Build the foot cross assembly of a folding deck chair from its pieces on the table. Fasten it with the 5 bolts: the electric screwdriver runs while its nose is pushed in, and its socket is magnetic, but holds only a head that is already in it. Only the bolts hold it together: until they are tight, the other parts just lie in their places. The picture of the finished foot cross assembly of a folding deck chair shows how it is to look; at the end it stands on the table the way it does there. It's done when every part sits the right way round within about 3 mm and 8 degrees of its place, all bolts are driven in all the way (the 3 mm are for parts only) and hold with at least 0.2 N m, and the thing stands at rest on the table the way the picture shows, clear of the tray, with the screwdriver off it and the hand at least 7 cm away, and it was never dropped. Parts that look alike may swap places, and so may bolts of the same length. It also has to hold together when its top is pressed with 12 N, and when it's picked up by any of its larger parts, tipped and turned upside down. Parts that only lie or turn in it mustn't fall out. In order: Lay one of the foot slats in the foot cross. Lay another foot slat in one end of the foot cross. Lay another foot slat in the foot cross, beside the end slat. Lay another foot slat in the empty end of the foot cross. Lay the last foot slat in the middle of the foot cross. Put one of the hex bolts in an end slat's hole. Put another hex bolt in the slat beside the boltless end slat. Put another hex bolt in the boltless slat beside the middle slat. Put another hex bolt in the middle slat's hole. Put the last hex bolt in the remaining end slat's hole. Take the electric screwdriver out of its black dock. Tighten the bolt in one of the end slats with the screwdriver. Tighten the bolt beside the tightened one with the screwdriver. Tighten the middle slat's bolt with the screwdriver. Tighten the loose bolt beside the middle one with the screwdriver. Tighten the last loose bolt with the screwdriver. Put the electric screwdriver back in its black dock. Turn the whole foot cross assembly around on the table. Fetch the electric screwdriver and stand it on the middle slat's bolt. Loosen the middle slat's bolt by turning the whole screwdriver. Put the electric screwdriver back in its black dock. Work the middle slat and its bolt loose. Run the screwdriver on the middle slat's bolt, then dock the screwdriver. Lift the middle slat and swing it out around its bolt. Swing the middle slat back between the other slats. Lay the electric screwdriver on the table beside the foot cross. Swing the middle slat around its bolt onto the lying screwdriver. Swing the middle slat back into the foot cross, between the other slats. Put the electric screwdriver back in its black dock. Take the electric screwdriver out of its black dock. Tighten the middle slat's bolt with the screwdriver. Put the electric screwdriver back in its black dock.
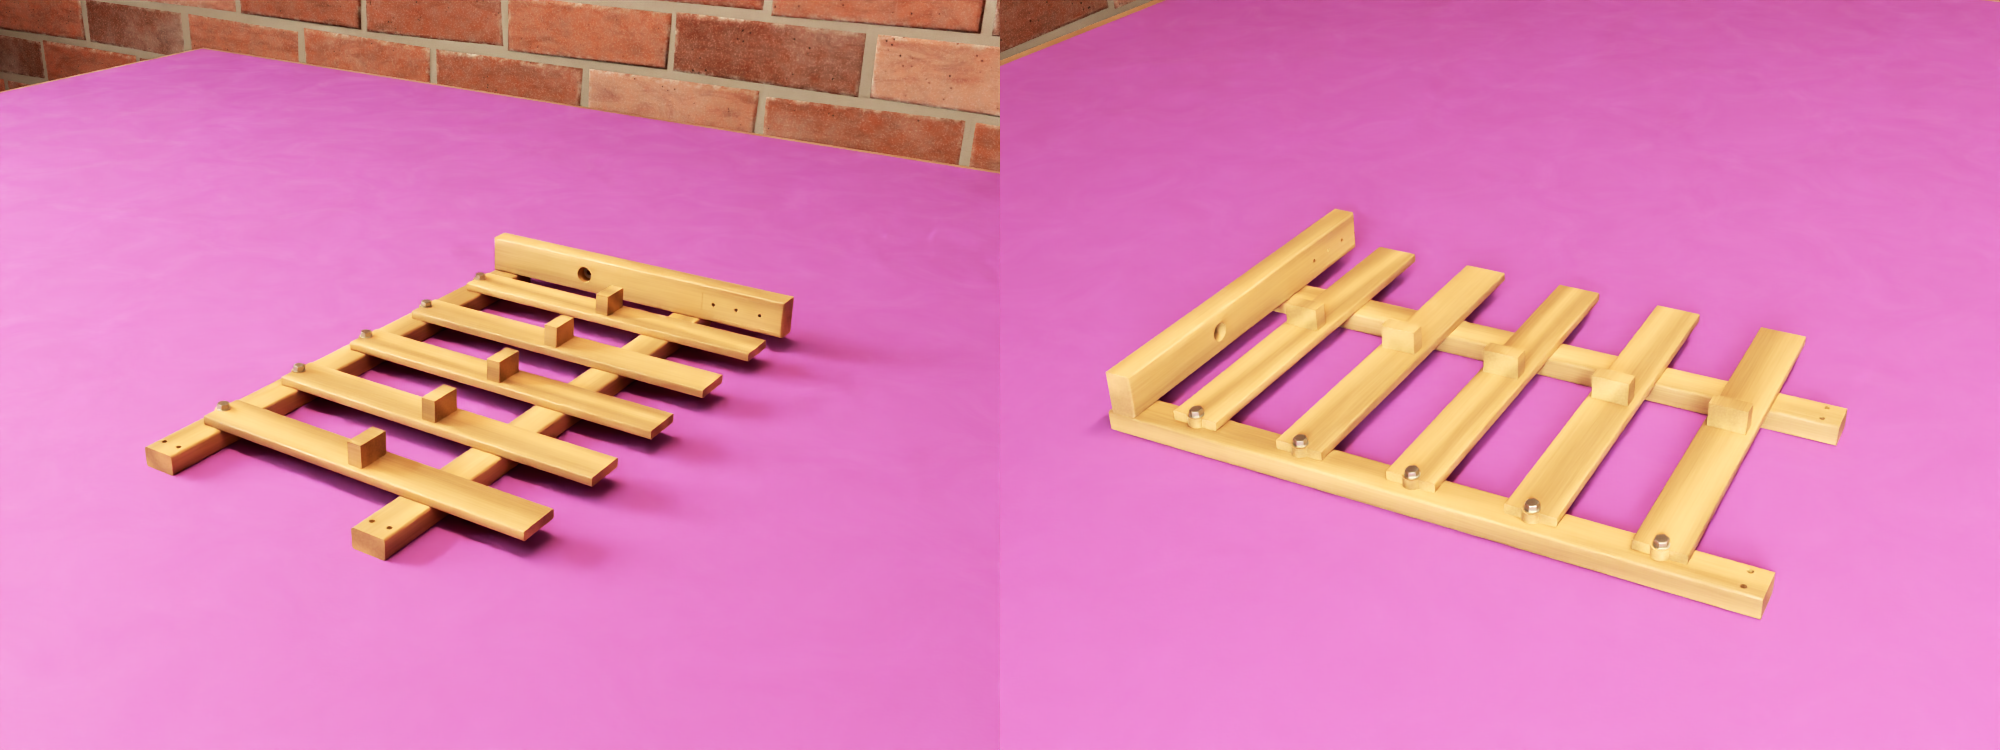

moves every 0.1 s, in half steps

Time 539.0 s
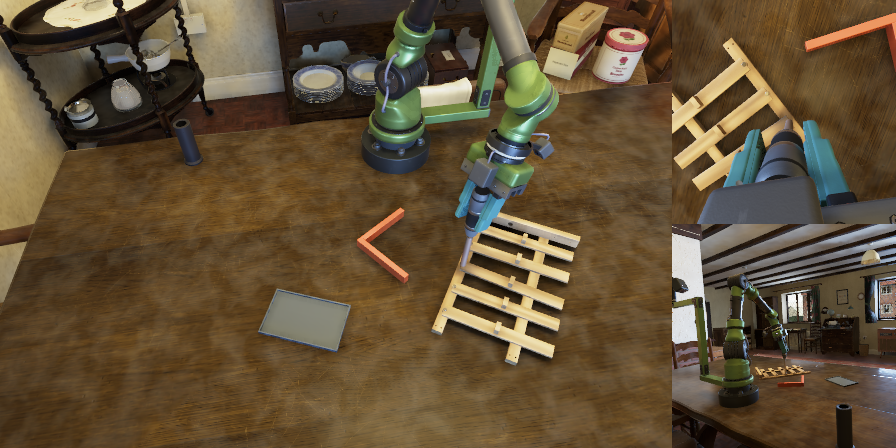C548 R558648385475595481441501581034e550556460

hold
hold
hold
hold
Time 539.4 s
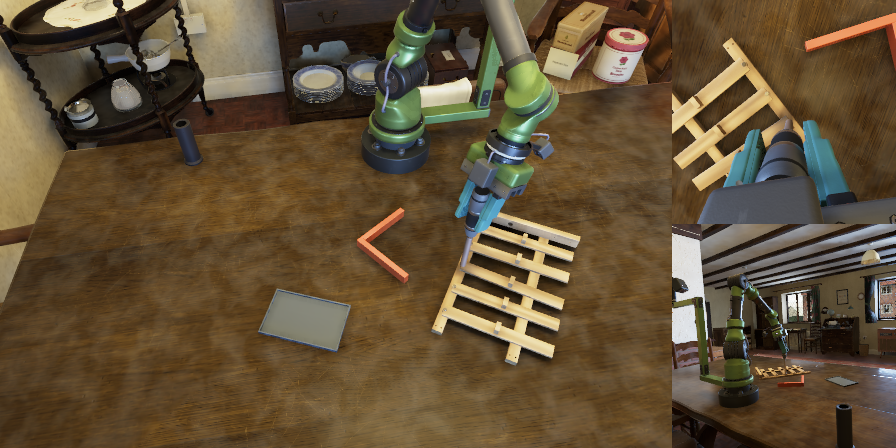C548 R558648385475595481441501581034e550556460

hold
hold
hold
hold
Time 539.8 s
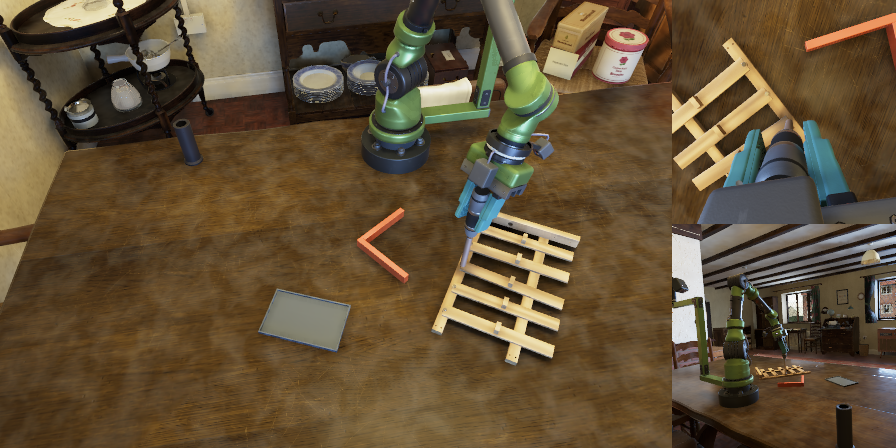C548 R558648385475595481441501581034e550556460

hold
hold
hold
hold
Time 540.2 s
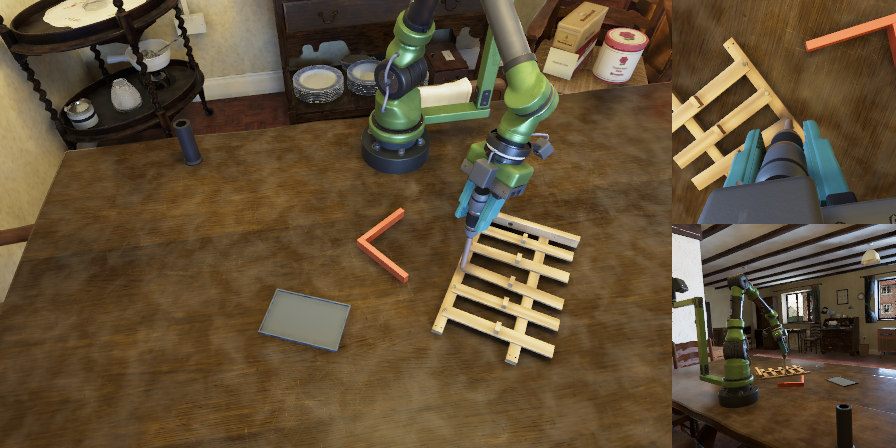C548 R558648385475595481441501581034e550556460

hold
hold
hold
hold
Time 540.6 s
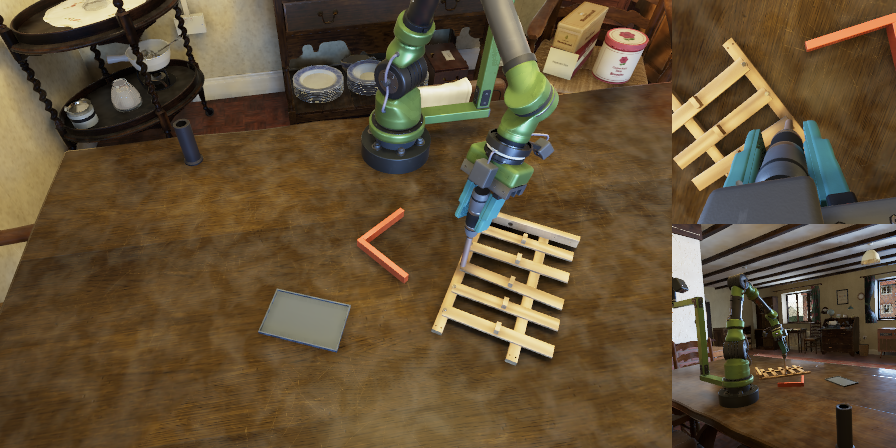C548 R558648385475595481441501581034e550556460

hold
hold
hold
hold
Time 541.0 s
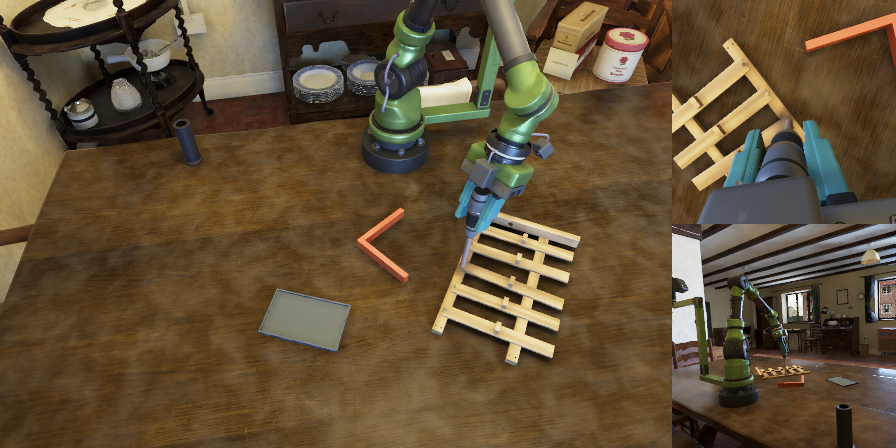C548 R558648385475595481441501581034e550556460

hold
hold
hold
hold
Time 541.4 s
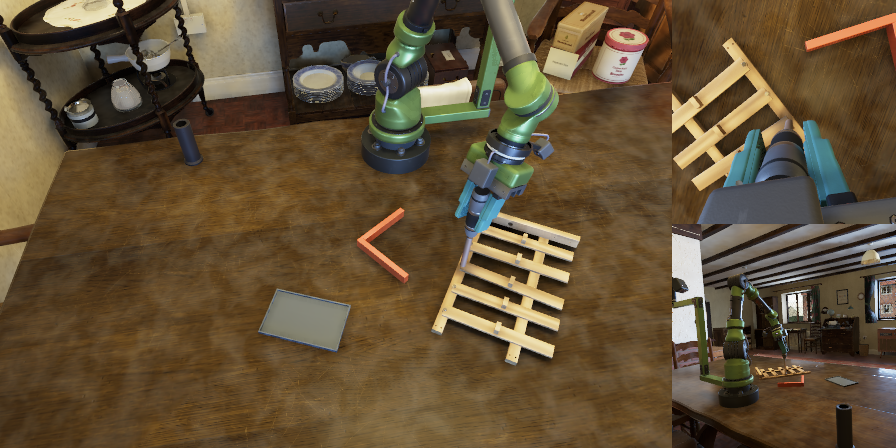C548 R558648385475595481441501581034e550556460

hold
hold
hold
hold
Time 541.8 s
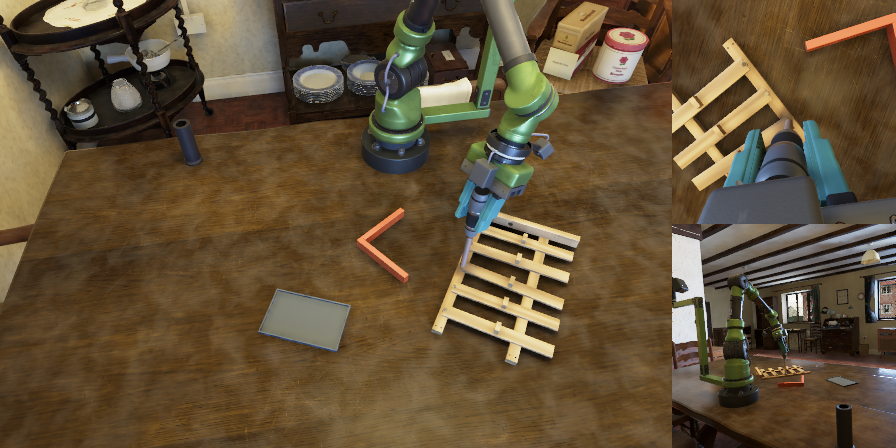C548 R558648385475595481441501581034e550556460

hold
R501506507500500503500
R504502513494500505500
R506500524487500509500
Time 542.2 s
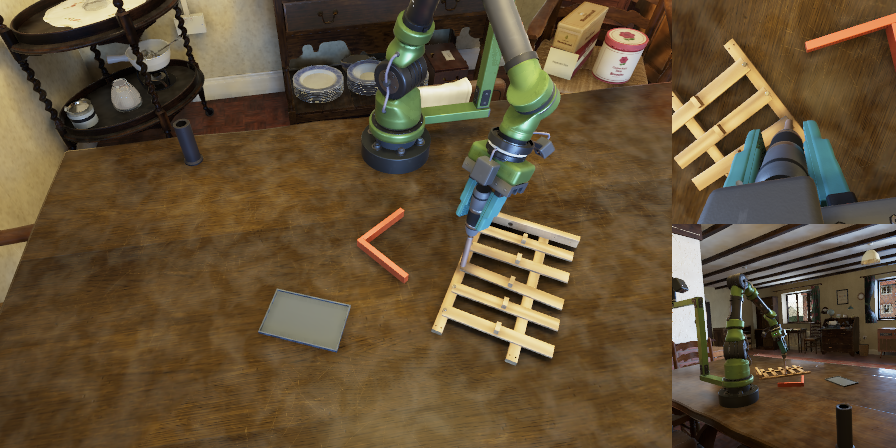C548 R559647386474594478441503581034e549555462

R510500534480502513500
R513504540475502515500
R516508540474500516500
R517512539475500515500
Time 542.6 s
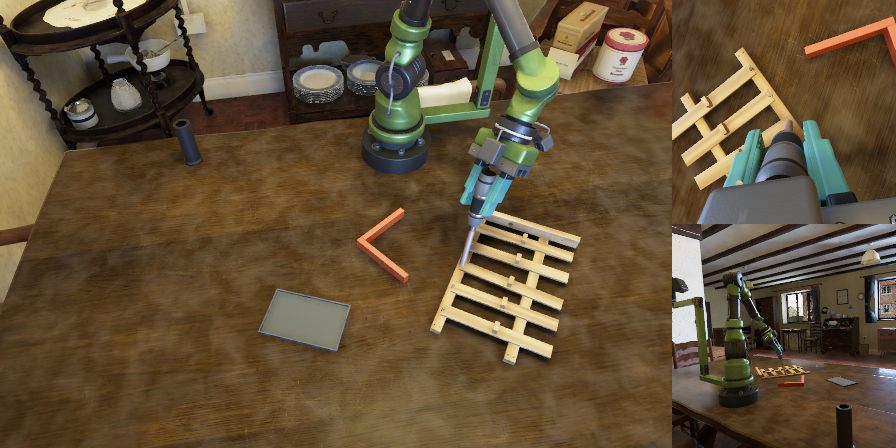C548 R562648393464583458440514579034e547554468

R516514537477502513500e510502502
R512512527483502511500
R508506514491500505500
R504498504499500501500
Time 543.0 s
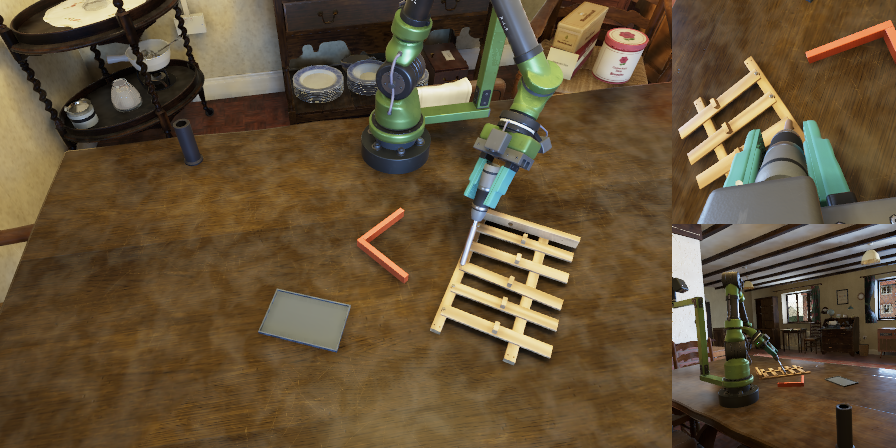C548 R565649398457572446439521576034e549554469

R501490501
R500482500503502497500
R500478500507500496500
R499480496516500493500
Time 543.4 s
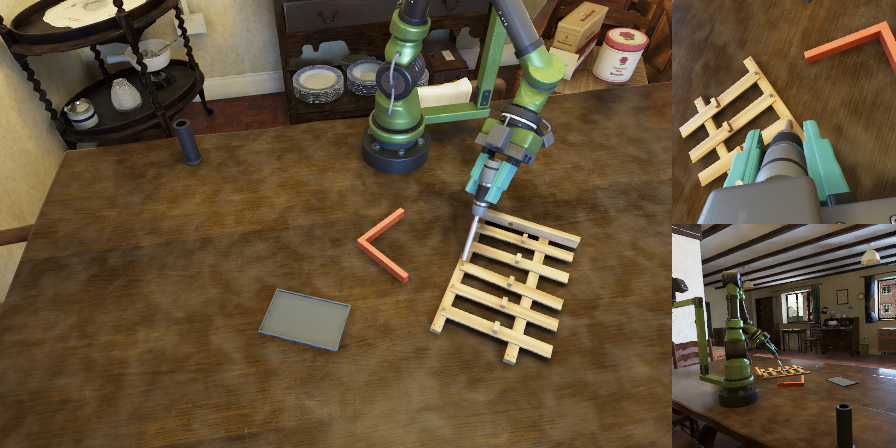C548 R565646399458575448439519577034e546553470

R499482496524500488500
R499488496530500485500
R497492494532500484500
R497496494530500485500
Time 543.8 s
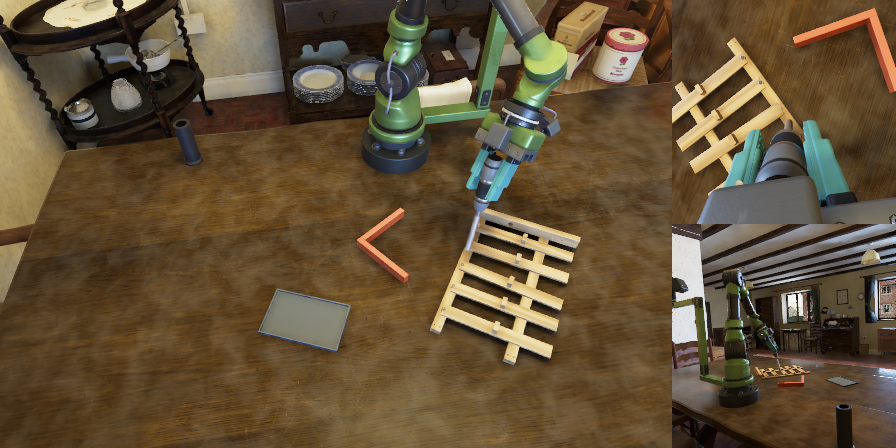C548 R564644398467588466441508580034e543553470

R499500496527500485500
R500502494520500489500
R500500497512498495500
R500500500506500497500
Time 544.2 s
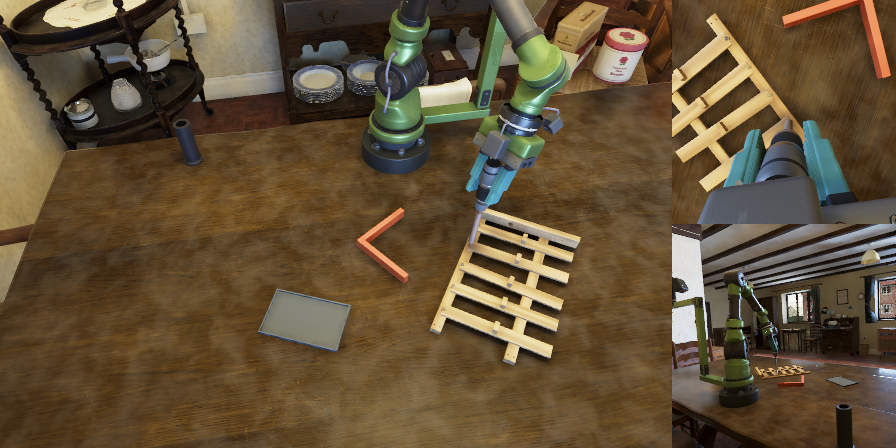C548 R564644397474595481441500581034e544554467

R499498499501500499500
hold
hold
hold
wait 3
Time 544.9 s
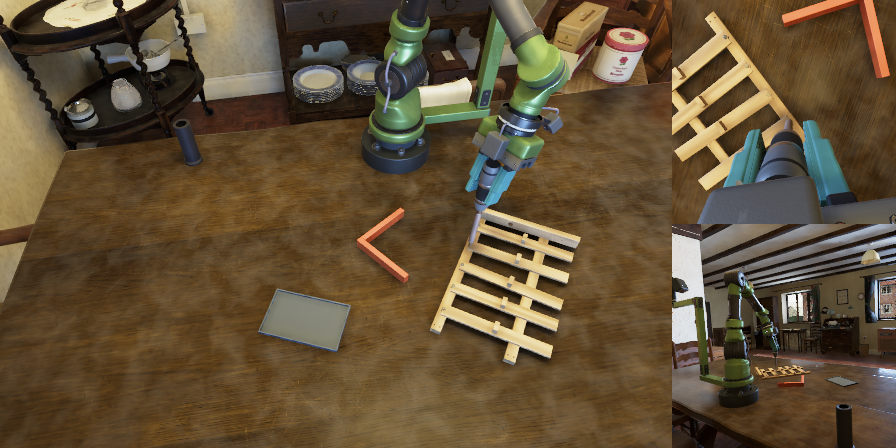C548 R564644397475595482441500581034e544554467

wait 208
R501502501
hold
R501504501
R501506501
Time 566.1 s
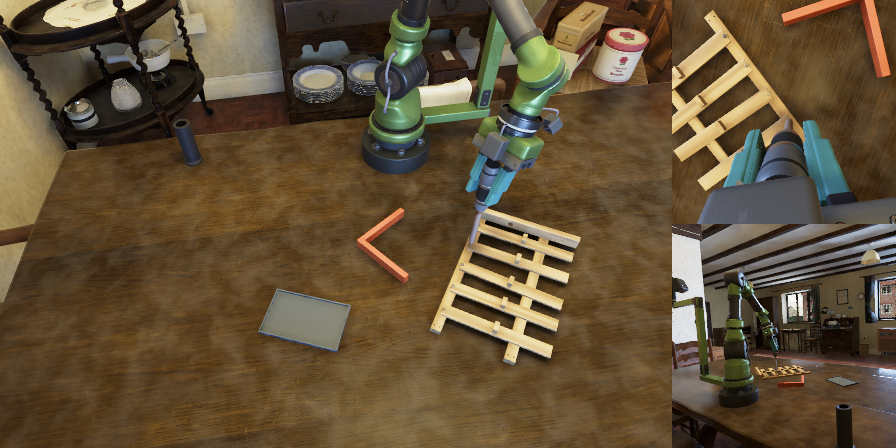C548 R564645397475595482441500581034e544554467

R499506501
R499506501
R499510501
R500512500
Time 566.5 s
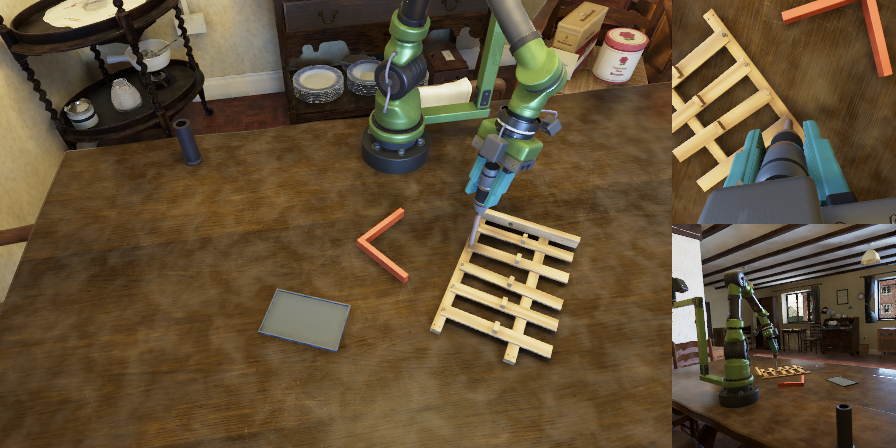C548 R564646397475595481441500581034e545554467

R500512500
R499512501
R500510500
R500510500
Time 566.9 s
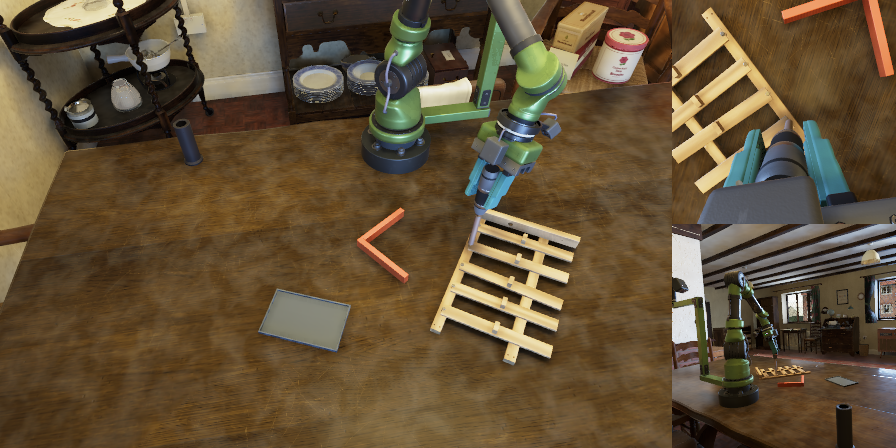C548 R564647397474595482441500581034e545554466

hold
hold
hold
R499508501
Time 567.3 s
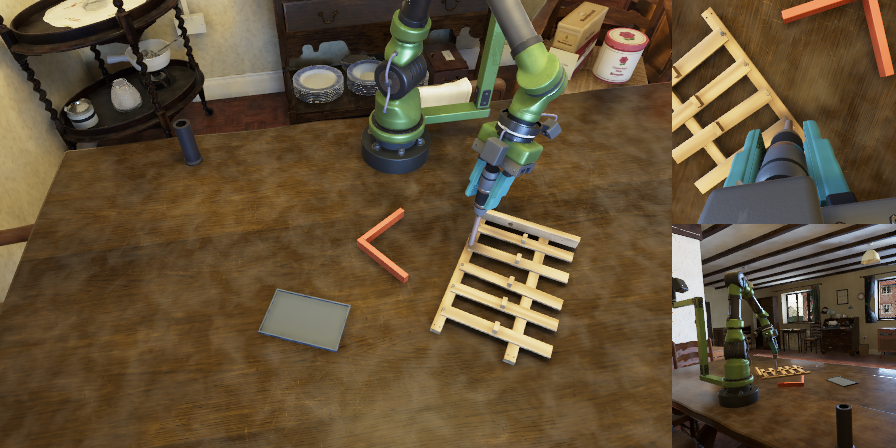C548 R564647397474595482441500581034e546554466

hold
hold
hold
hold
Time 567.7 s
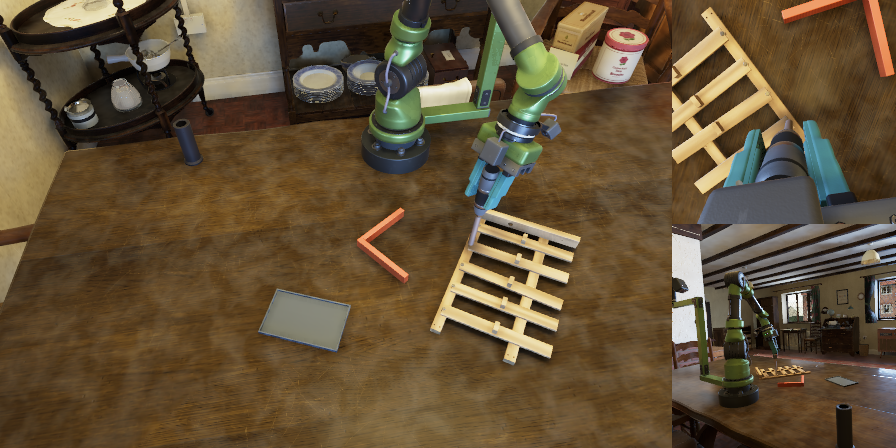C548 R564647397474595482441500581034e546554466

hold
hold
R500508500
hold
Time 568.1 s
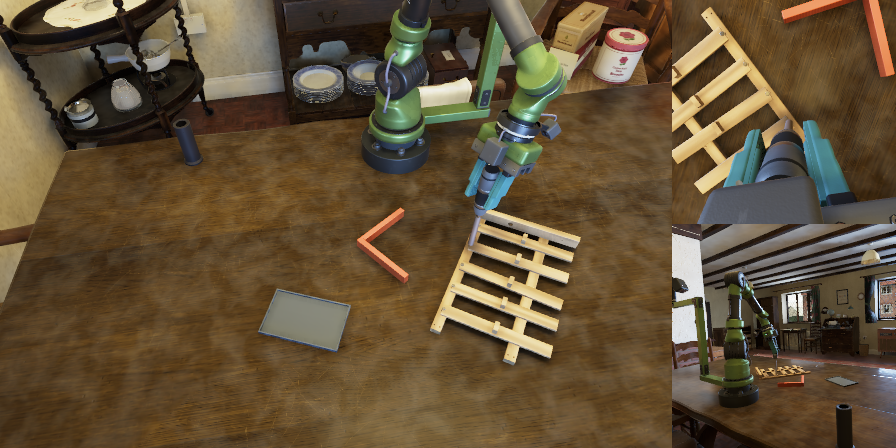C548 R564647397474595482441500581034e546554466

R499508501
hold
R500508500
R501510501
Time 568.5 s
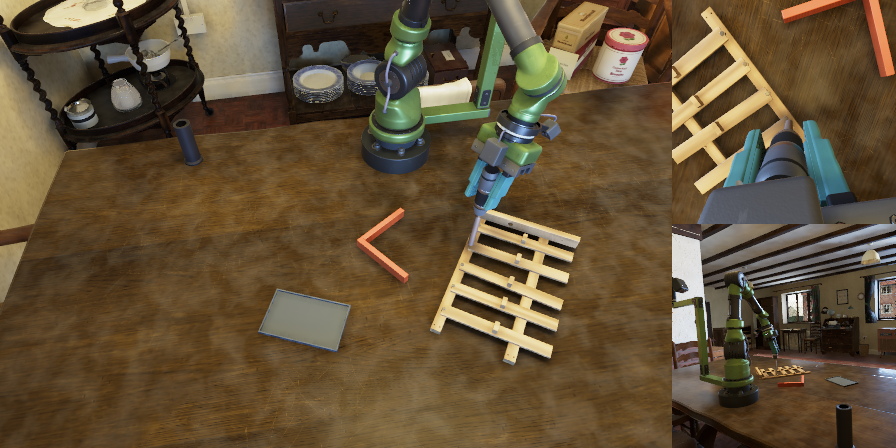C548 R564647397474595482441500581034e546554466

hold
hold
R499508501
hold
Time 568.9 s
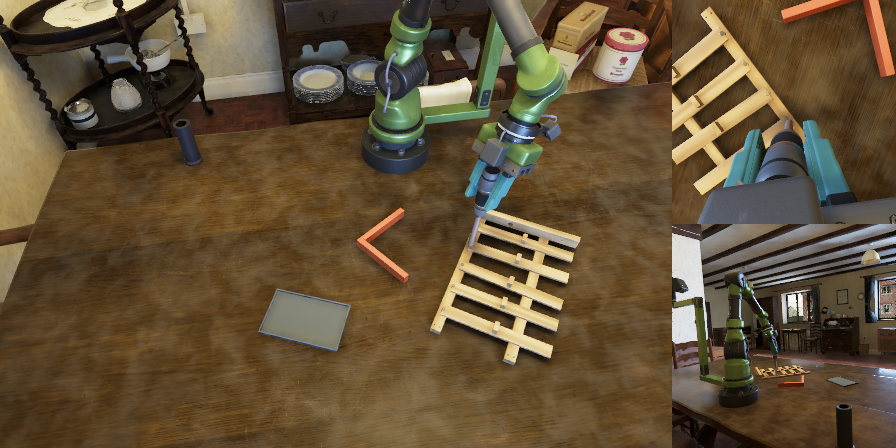C548 R564648397474595482441500581034e546554466

R499510501
hold
hold
hold
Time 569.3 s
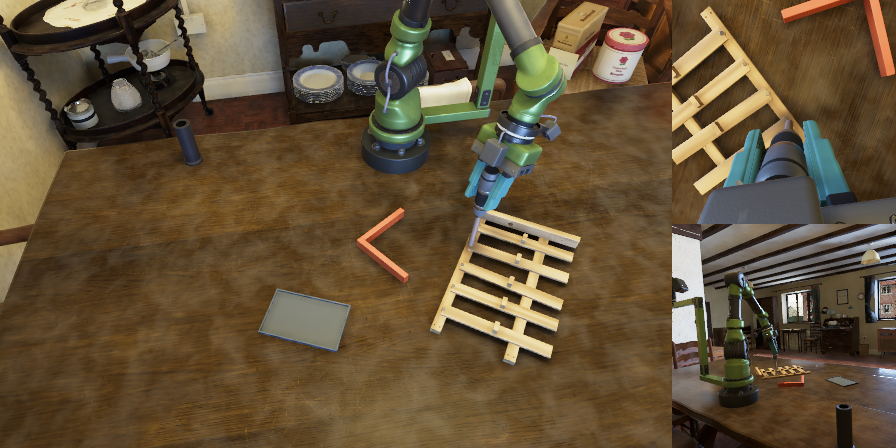C548 R564648397474595482441500581034e546554466

hold
hold
hold
hold
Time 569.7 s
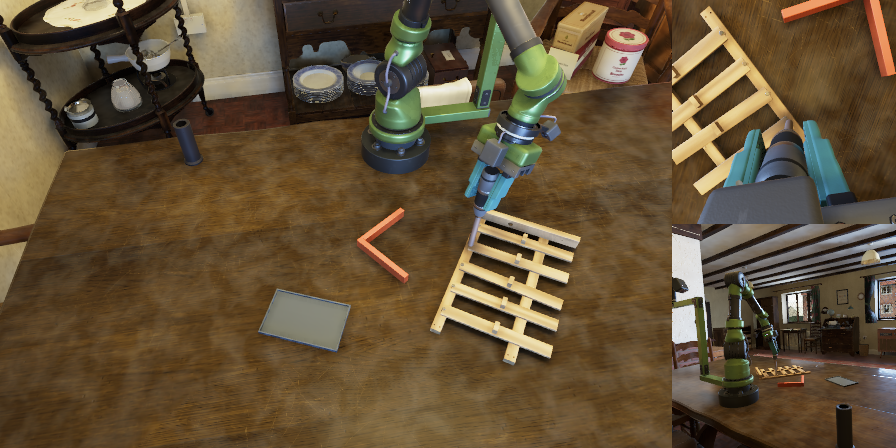C548 R564648397474595482441500581034e546554466

hold
hold
hold
hold
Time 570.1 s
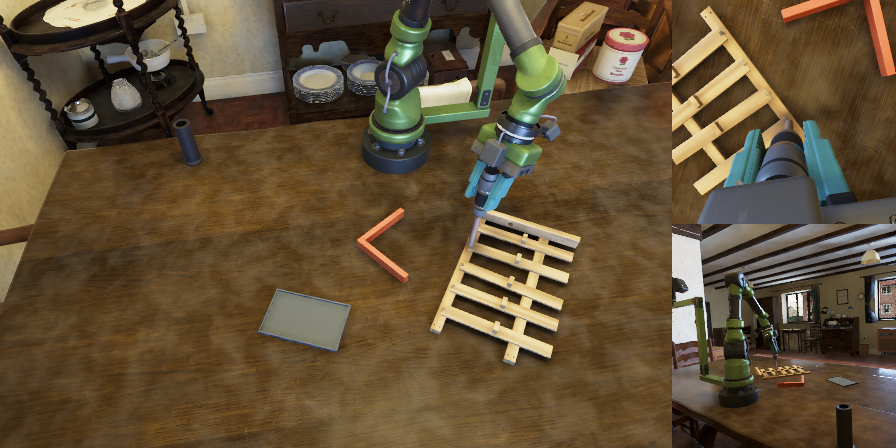C548 R564648397474595482441500581034e546554466

hold
hold
R499508501
hold
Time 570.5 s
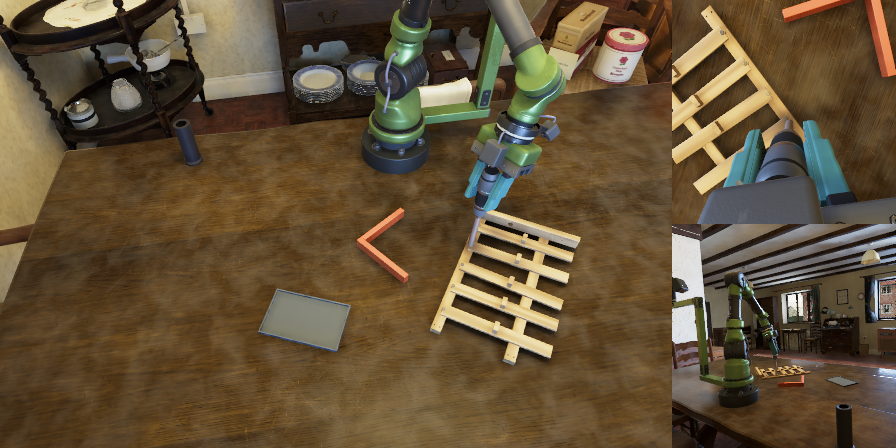C548 R564648397475595481441500581034e546554466

hold
hold
hold
hold
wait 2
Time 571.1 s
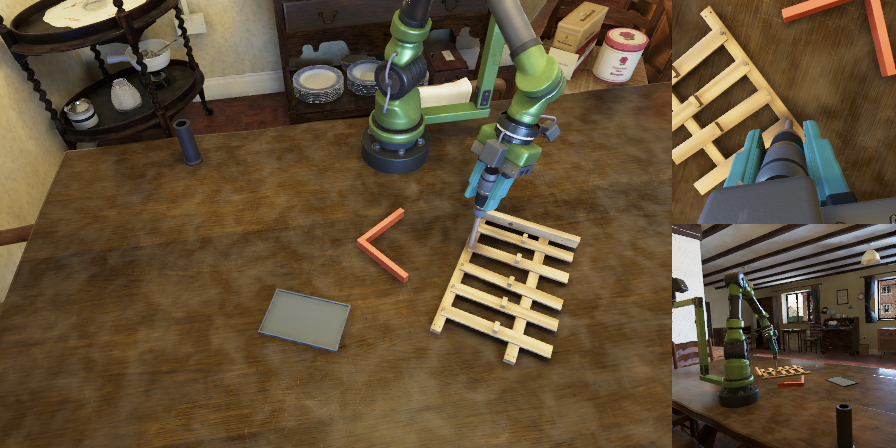C548 R564648397475595481441500581034e546554466

hold
hold
hold
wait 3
R500506503
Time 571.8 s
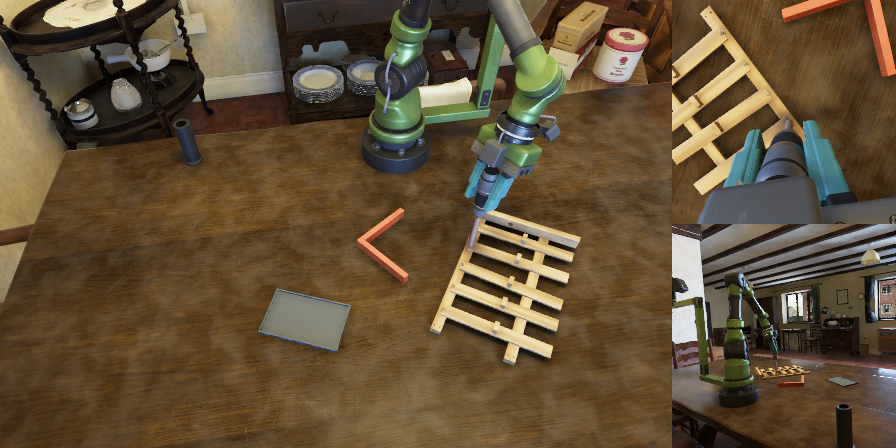C548 R564648397475595481441500581034e546554466

R501504507497500503500
R505500514491500505500
R509500527484502509500
R514500536477502513500
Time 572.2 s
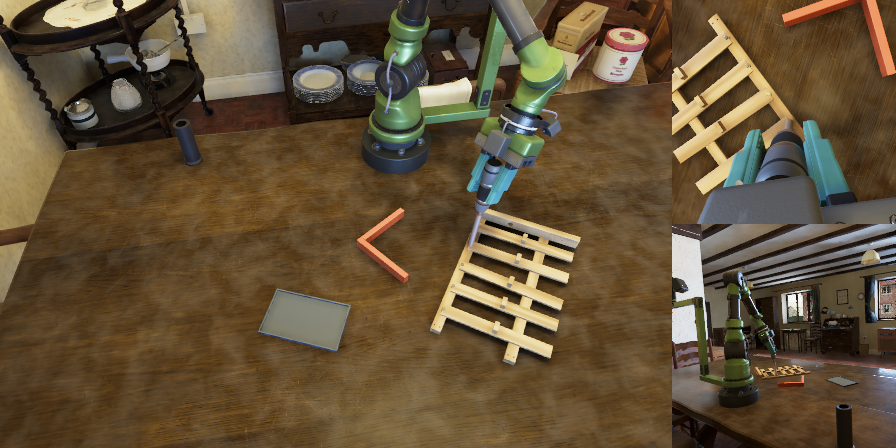C548 R566647401469590471441506581034e544553469

R517504539474500516500
R517508539474500516500
R517512536475500515500
R516514532477500513500
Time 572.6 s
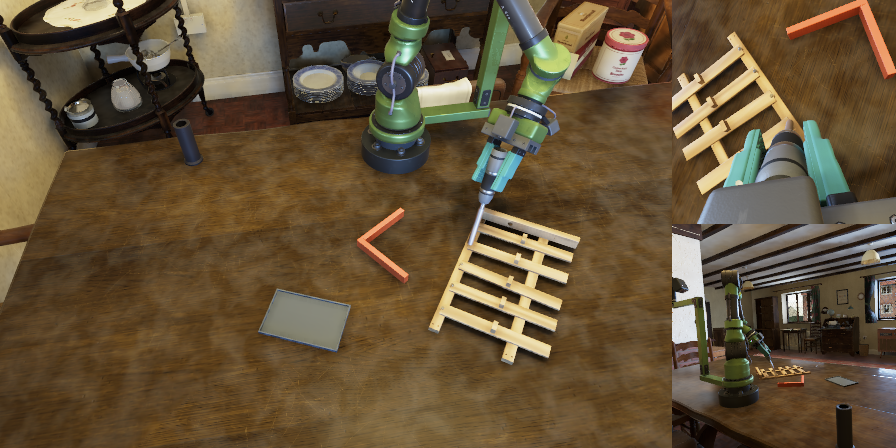C548 R570648408459577451440517578034e546553471

R512510522484500509500e523504489
R508504512493500504500
R504496504500502500500
R503488500
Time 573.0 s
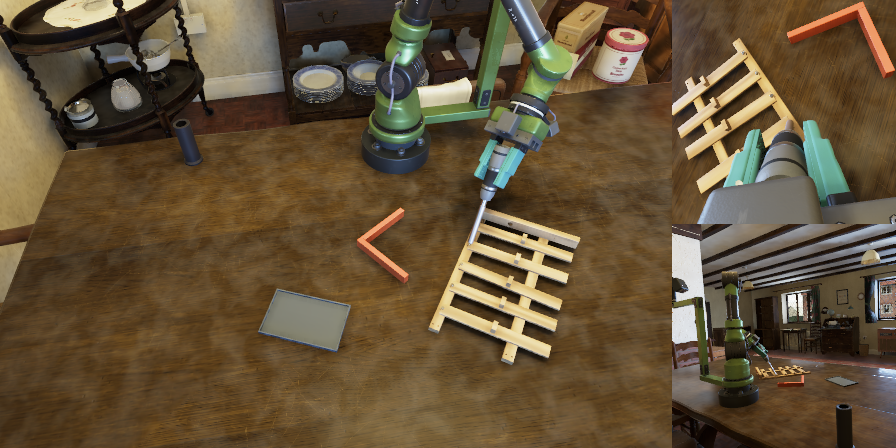C548 R572649411456572447439519577034e549554470

R501480499506500497500
R500478500510500496500
R499480499519500491500
R497484497527500485500
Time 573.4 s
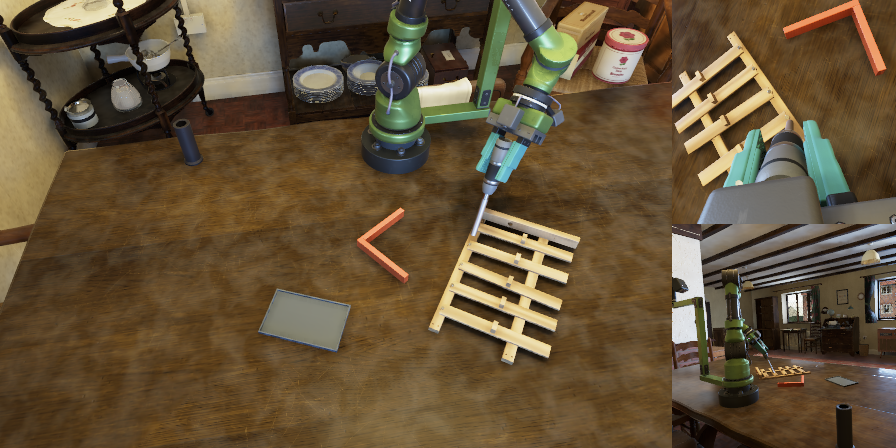C548 R571645411460580456440514579034e544553472

R497488494530500483500
R497490494529500484500
R497496494529500484500
R499500496527500485500
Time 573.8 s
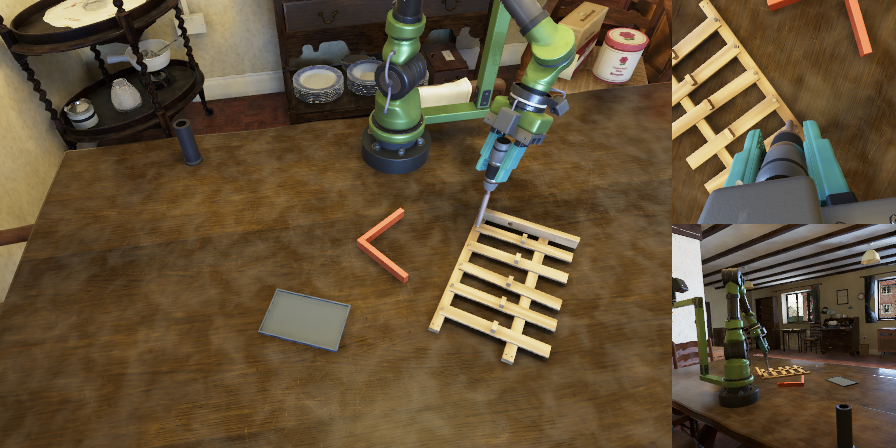C548 R571643409470592474442504581034e540553473

R500502497517500489500
R500502497509498495500
hold
R500500500500500500500
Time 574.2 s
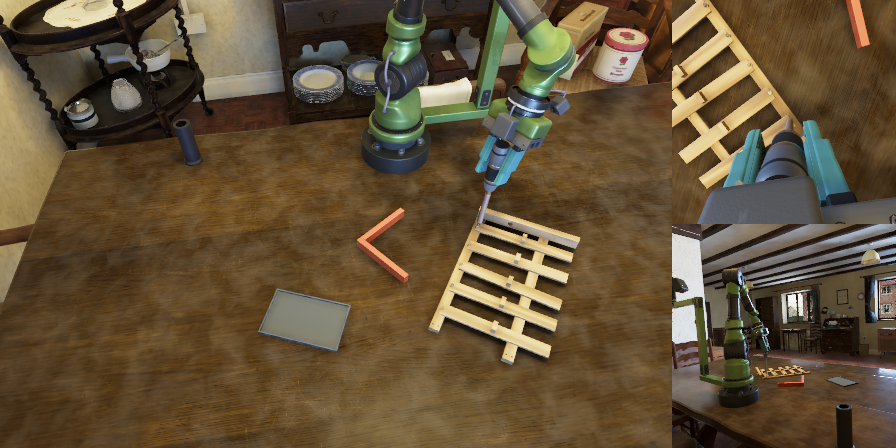C548 R571644409475595482441500581034e541553472

hold
hold
hold
hold
R500498500
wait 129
R500500500
R501504499
R500506500
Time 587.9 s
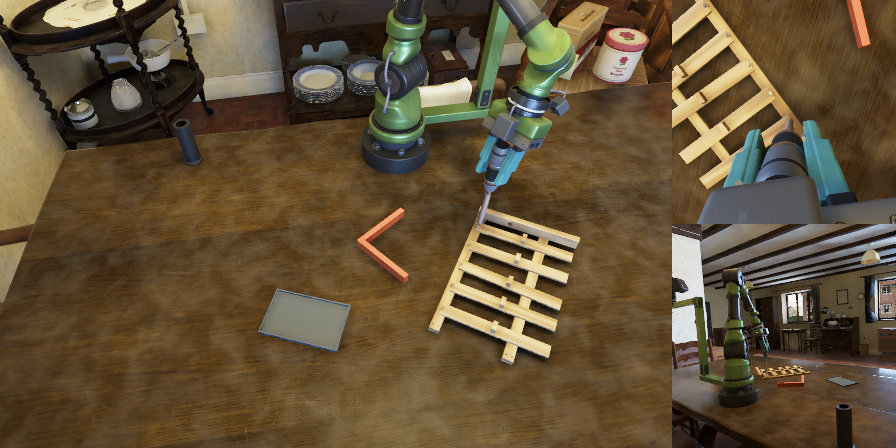C548 R571644409475595482441500581034e541553471

R500506500
R500506500
R500506500
R500510500
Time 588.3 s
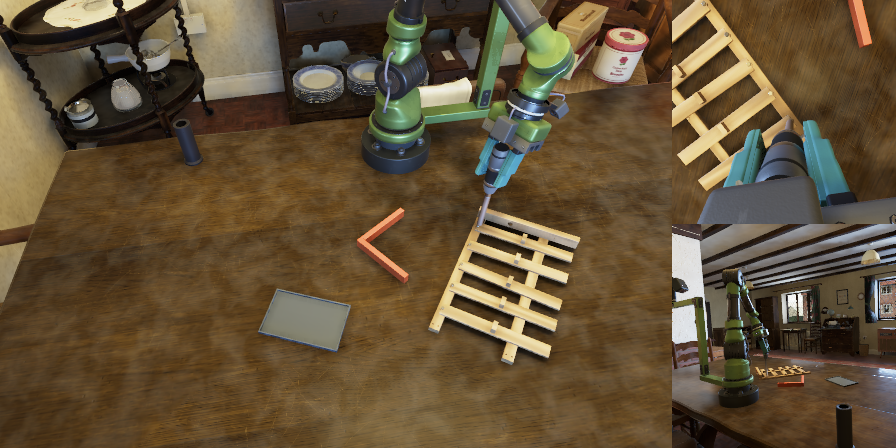C548 R571645409475595482441500581034e541553471

R499512501
R499512501
R499512501
R499512501
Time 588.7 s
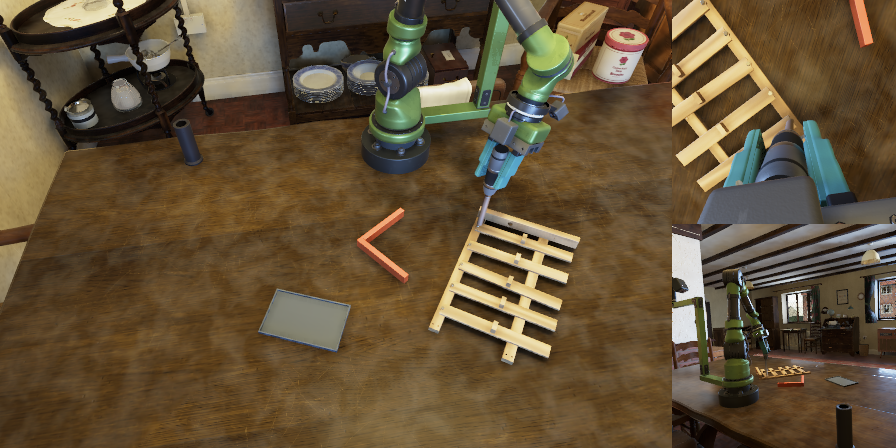C548 R571646409474595482441500581034e542553471

R499514501
hold
hold
hold
hold
R499516501
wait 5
R499518501
hold
R497518503
hold
hold
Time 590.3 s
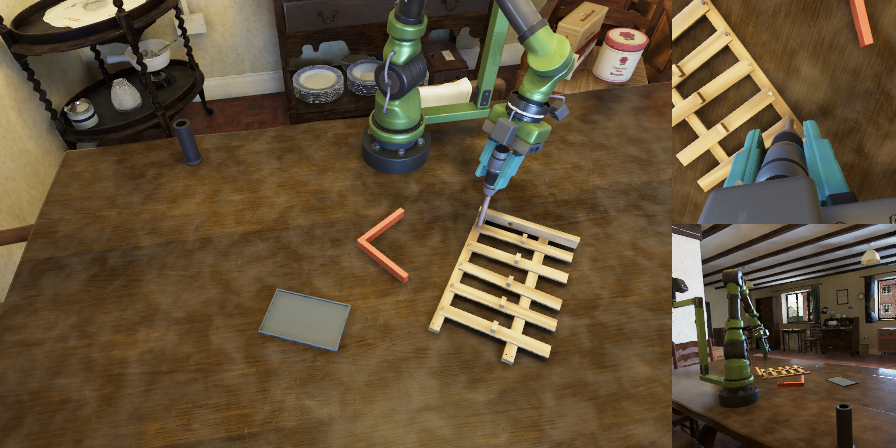C548 R571646409474595482441500581034e542553471

hold
hold
R499520501
hold
R497520503501500499500
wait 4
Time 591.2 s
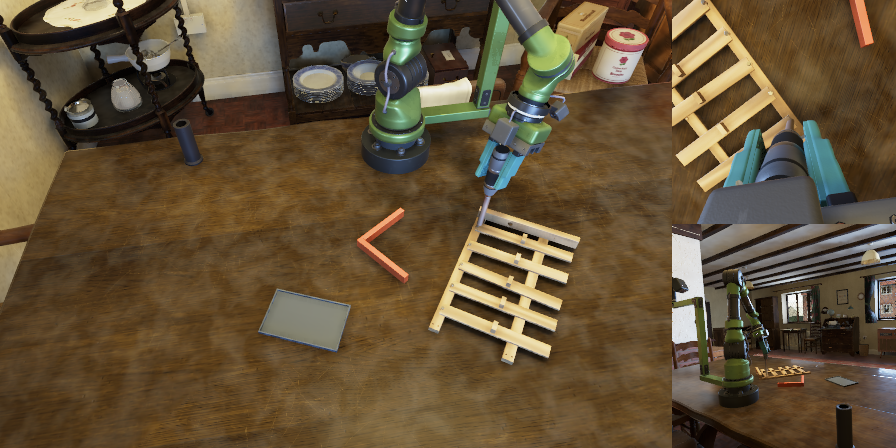C548 R571646409474595482441500581034e542553470

hold
R499520501
hold
R497520503
hold
R497522503
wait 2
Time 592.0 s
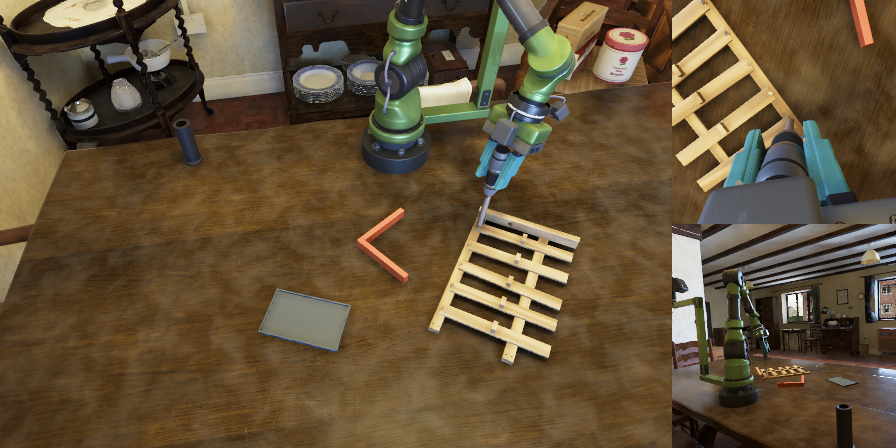C548 R571646408474595482441499581034e542553470

hold
hold
R496524504
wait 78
R497522503
R497518503
R497516503
R496512504
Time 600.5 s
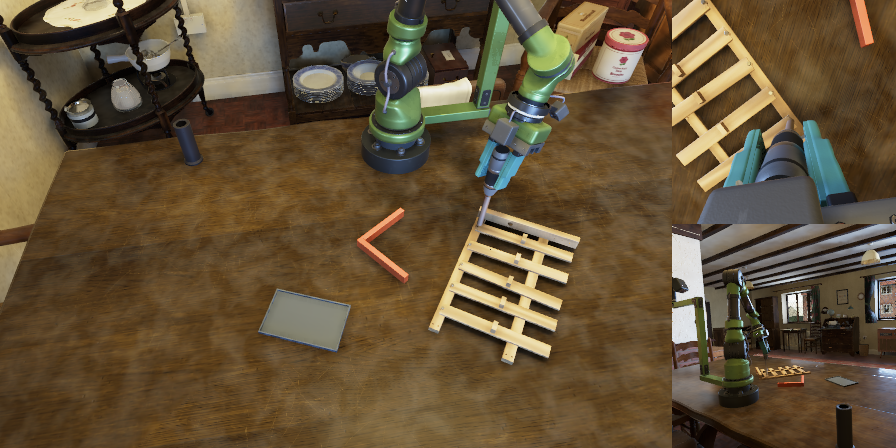C548 R571646408475595482441500581034e542553470

R496510504
hold
hold
hold
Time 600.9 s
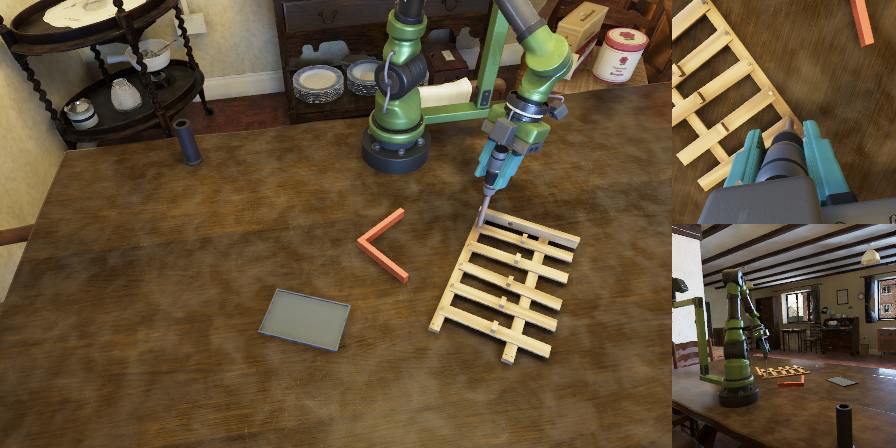C548 R571646409475595482441500581034e542553471

hold
hold
hold
hold
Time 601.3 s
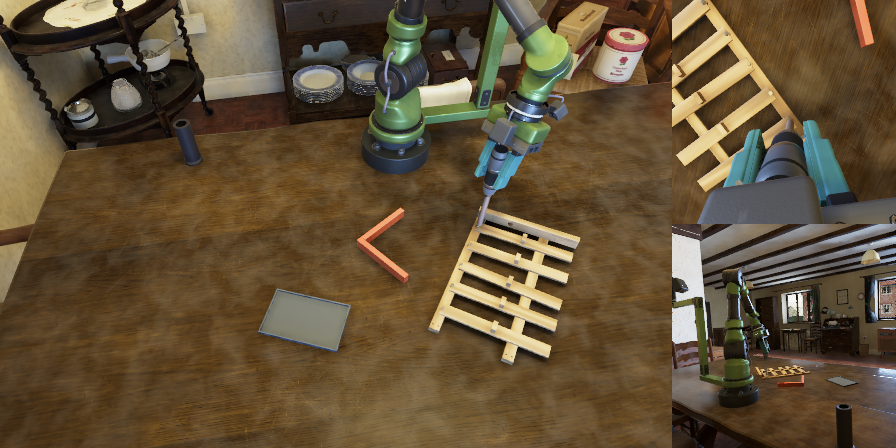C548 R571646409475595482441500581034e542553471

hold
hold
hold
hold
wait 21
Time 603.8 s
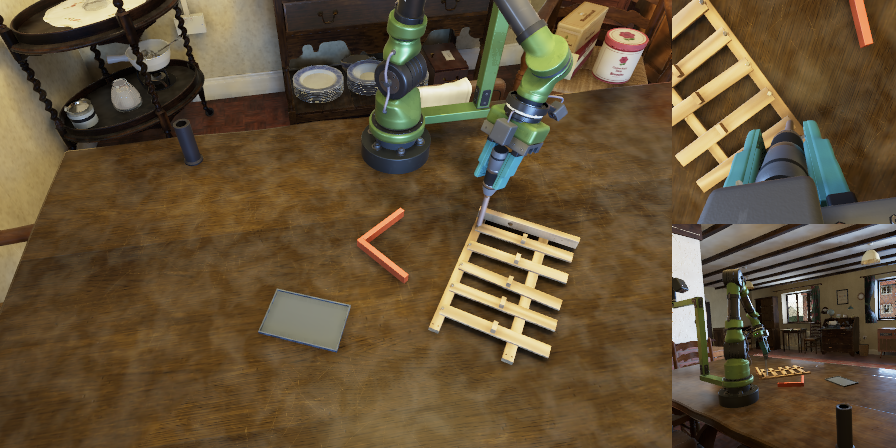C548 R571646409475595482441500581034e542553471

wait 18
R498508504
hold
hold
R498508504
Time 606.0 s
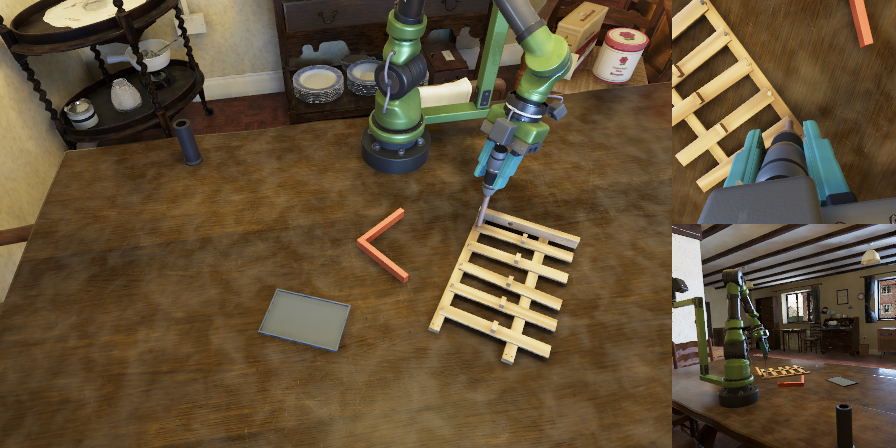C548 R571646409475595481441500581034e541553471

hold
hold
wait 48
R498506504
R497504503
